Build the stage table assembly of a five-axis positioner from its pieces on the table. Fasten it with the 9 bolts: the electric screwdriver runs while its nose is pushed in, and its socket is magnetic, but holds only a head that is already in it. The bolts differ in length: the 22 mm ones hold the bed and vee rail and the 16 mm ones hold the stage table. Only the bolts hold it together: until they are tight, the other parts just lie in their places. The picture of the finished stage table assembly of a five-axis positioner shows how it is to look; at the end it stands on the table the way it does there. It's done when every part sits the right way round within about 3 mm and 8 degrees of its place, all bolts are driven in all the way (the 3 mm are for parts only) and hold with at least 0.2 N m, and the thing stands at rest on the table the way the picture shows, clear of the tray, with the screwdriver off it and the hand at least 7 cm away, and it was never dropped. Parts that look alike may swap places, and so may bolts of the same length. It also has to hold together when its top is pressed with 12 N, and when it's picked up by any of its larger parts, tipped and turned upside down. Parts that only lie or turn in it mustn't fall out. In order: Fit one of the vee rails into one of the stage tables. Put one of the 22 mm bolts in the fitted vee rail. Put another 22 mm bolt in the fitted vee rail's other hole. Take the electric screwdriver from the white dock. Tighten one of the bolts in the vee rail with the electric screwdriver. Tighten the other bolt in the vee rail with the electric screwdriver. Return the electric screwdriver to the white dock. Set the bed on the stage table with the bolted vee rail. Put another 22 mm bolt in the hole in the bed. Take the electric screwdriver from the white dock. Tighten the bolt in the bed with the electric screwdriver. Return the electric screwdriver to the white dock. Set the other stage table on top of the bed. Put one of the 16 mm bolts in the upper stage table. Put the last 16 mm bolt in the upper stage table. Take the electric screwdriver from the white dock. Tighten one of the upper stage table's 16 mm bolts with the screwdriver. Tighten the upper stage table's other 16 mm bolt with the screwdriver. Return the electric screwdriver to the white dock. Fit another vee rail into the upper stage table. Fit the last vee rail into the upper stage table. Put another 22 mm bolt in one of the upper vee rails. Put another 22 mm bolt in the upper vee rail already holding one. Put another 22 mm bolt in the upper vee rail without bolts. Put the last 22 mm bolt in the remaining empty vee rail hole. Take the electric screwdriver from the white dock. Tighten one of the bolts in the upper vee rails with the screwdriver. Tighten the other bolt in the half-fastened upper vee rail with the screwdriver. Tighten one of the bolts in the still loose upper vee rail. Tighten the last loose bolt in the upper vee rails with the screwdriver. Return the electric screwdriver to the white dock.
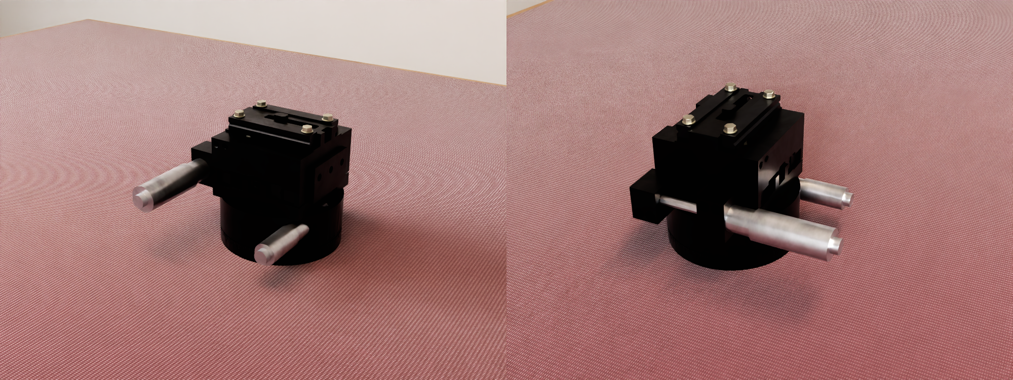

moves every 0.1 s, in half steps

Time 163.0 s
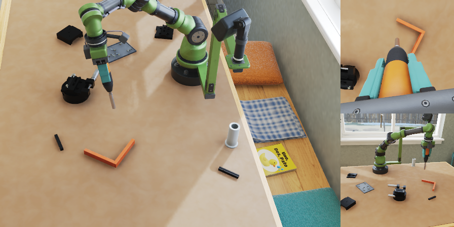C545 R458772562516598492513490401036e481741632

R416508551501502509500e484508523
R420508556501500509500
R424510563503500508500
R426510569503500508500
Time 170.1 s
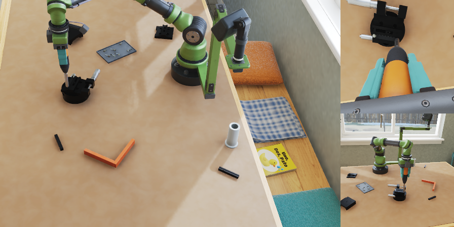C545 R416795609500600500513500401036e472748662

R500510500
hold
R498512501
hold
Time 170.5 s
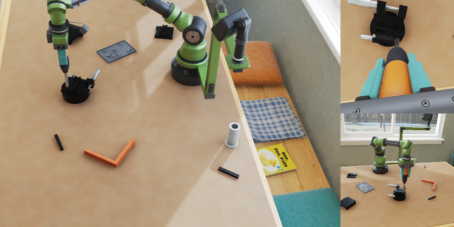C545 R416795609500600500513500401036e472748663

R500510500
hold
R500510500
hold
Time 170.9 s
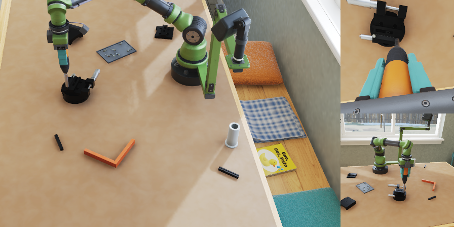C545 R416795609500600500513500401036e472748663

hold
hold
hold
hold
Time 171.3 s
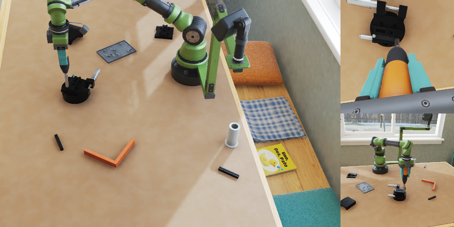C545 R416795609500600500513500401036e472748663

R500510500
hold
hold
R500510500
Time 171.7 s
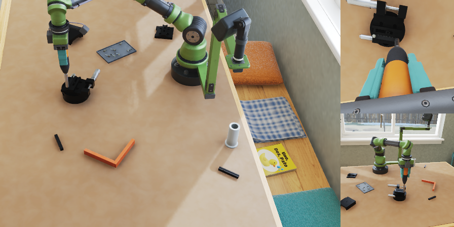C545 R416795609499600500513500401036e472748663

hold
hold
hold
R500510500
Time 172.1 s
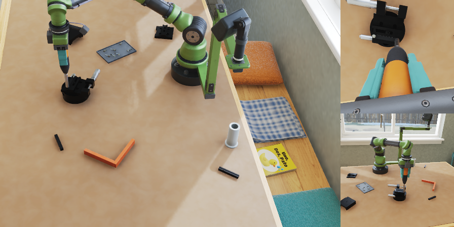C545 R416795609499600500513500401036e472749663

hold
hold
R499510498
hold
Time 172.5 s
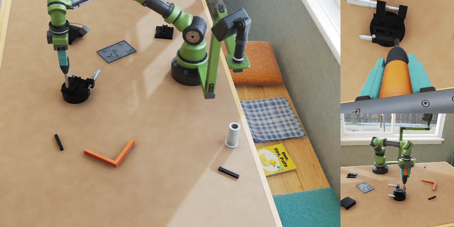C545 R416796609500600500513500401036e472749663

R500512500
hold
hold
hold
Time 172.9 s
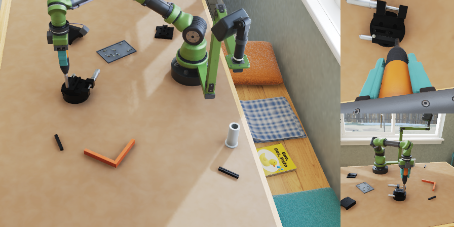C545 R416796609499600500514500401036e472749663

hold
hold
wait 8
R500508500
R500504500
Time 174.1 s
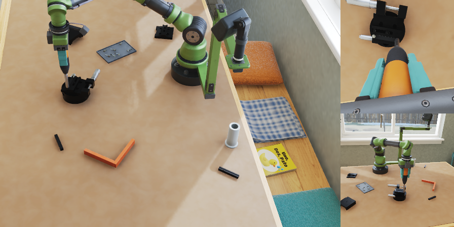C545 R416796609500600500513500401036e472749663

R500496500
R499484503
R500472507
R500462522
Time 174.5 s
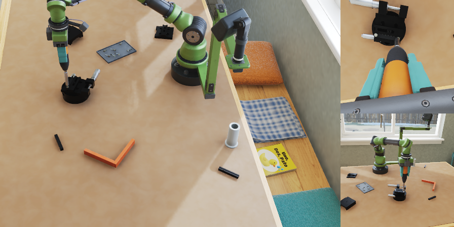C545 R416791610500600500513500401036e473747662

R503464537
R504476553e514488536
R505488557
R503502548
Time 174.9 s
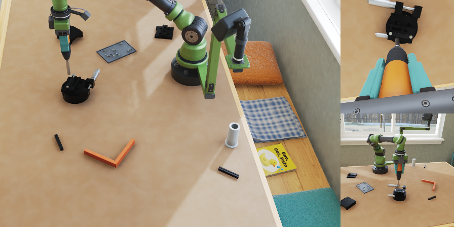C545 R417788621500600500513500401036e476744669

R505508533
R504508517
R502506506
hold
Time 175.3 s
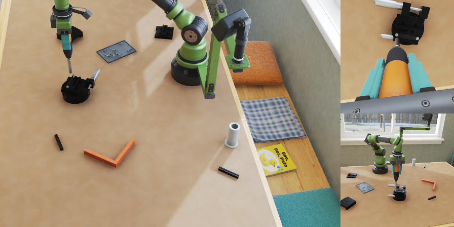C545 R417790625500600500513500401036e477744673

hold
hold
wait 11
R503500501
R507502500
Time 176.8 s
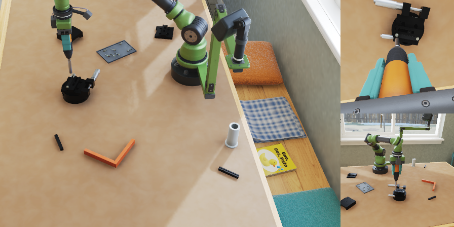C545 R418790625500600500513500401036e477744674

R509504499
R510504501
R508504502
R506504501
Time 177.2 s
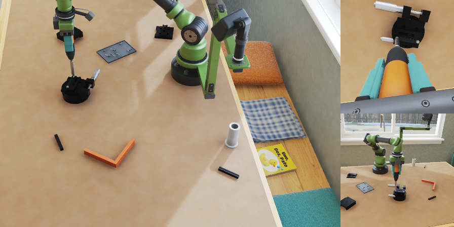C545 R419791625500600500513500401036e478744675

R503502501
R502502499
R502504499
R500506500
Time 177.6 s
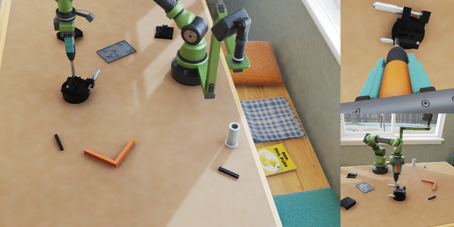C545 R420793625500600500513500401036e478744676

R498504501
R500504500
R500506500
hold
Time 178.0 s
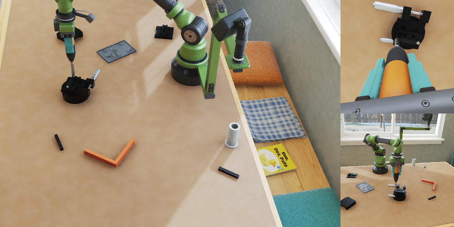C545 R420793625500600500513500401036e478744676

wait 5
R500506500
R497506499
R497508499
R497512499
R500512500
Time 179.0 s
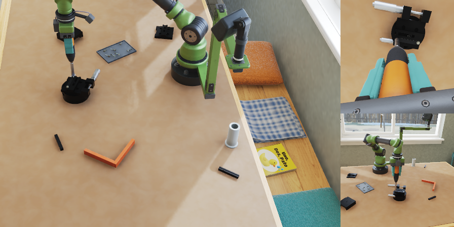C545 R419794624500600500513500401036e477745676

hold
R500508500
hold
R500510500
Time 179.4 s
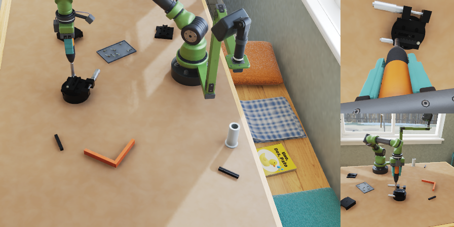C545 R419794624500600500513500401036e477745676

hold
hold
hold
R500510500
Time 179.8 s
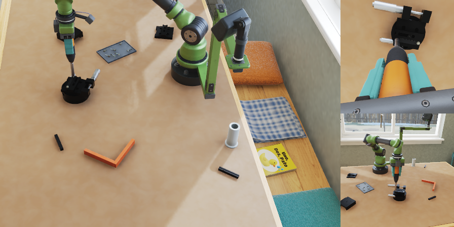C545 R419794624500600500513500401036e477745676

hold
hold
hold
R498510501
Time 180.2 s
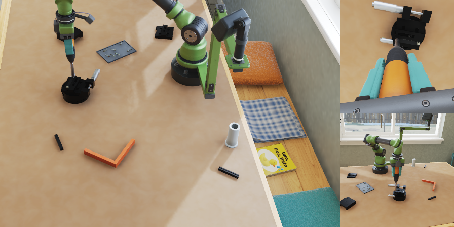C545 R419794624500600500513500401036e477745676

hold
hold
hold
hold
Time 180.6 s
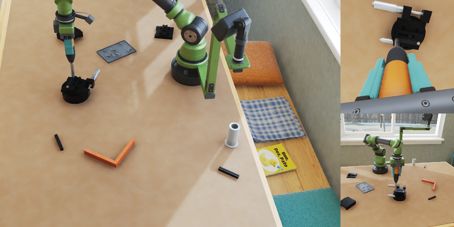C545 R419795624500600500513500401036e477745676

R500510500
hold
R498510501
hold
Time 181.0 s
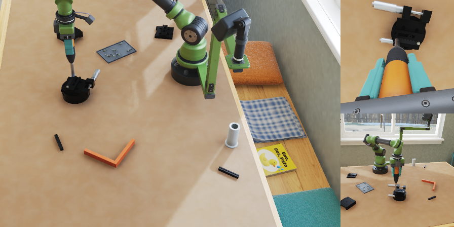C545 R419795624500600500513500401036e477745676

hold
R501510502
hold
hold
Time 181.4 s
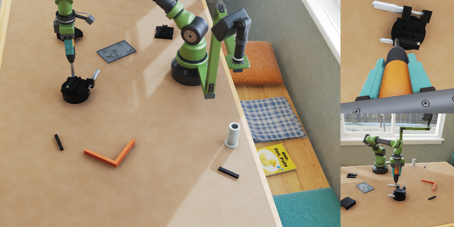C545 R419795625500600500513500401036e477745677

hold
hold
hold
hold
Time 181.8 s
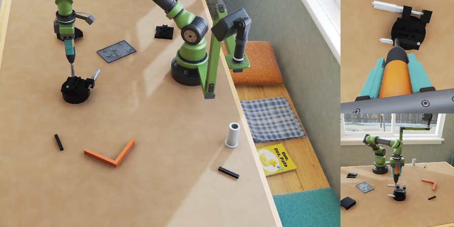C545 R419795625500600500513500401036e477745677

hold
hold
R500510500
hold
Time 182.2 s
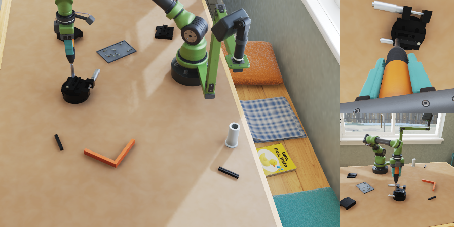C545 R419795624500600500513500401036e477745677

hold
hold
R500510500
hold
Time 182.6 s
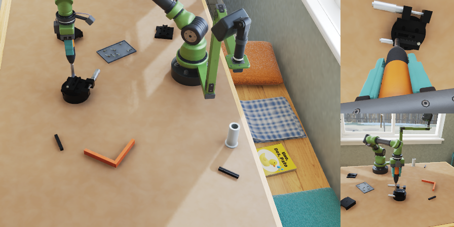C545 R419795624500600500513500401036e477745677

R500510500
hold
hold
hold
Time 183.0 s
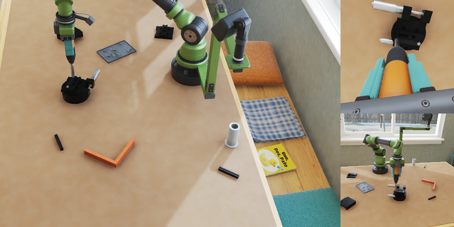C545 R419796624500600500513500401036e477745677

hold
hold
hold
hold
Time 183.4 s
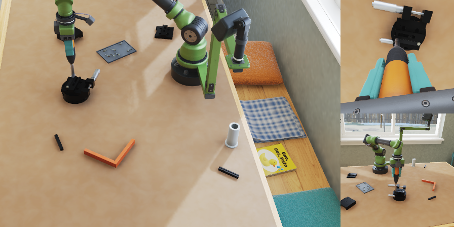C545 R419796624500600500513500401036e477745677

hold
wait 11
R500504500
R502496499e497506502
R502480496
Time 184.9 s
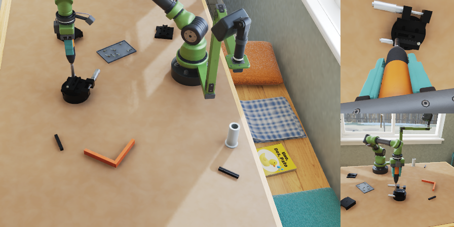C545 R419795624499600500513500401036e477746677

R503462491
R509446474499498498500
R516448456497498499500
R523452437496498498500
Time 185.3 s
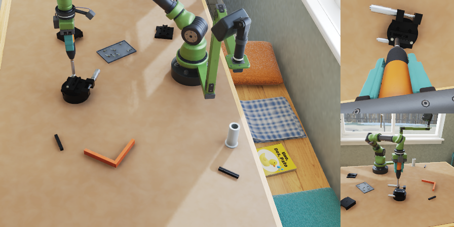C545 R421786619500600499514499401036e478742671

R529458425495496496500
R538464417495496496500e497494452
R546470414495496496500
R551476415497496495500
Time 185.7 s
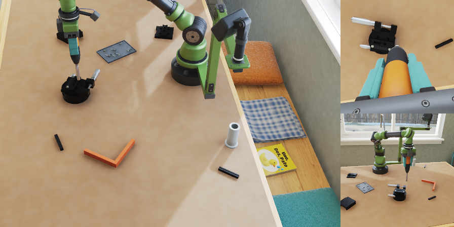C545 R429778602503600496517495402036e478740660

R555480417497498495500
R559482419497498495500e502500460
R564484423496498493500
R568488426496498493500
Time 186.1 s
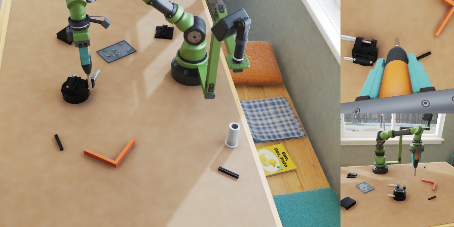C545 R442775584508600494518492402036e478739651

R569490427497498492500
R571492431499498491500
R576492437499498491500e504504463
R582494443500498493500
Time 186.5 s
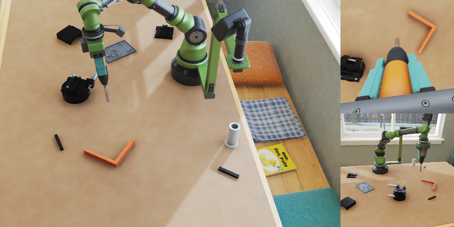C545 R458773569514599493519490402036e480739641

R585496450500498493500
R587496454499500491500
R591494456501500490500e505504472
R593498459502500492500
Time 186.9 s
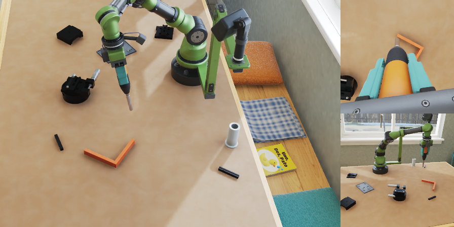C545 R474773559519598493519489402036e481740635

R593500467503500491500
R594504471503500491500
R595508477503502491500e502510474
R595510484503502491500
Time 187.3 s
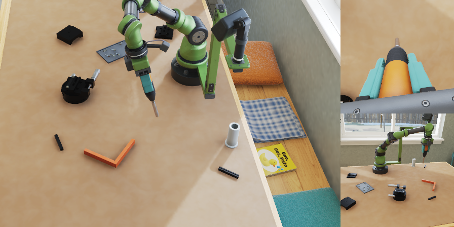C545 R495774552525597495518491402036e483741629

R596506489505502489500
R599508494506502491500e507510474
R600512498507502493500
R598518502507502493500
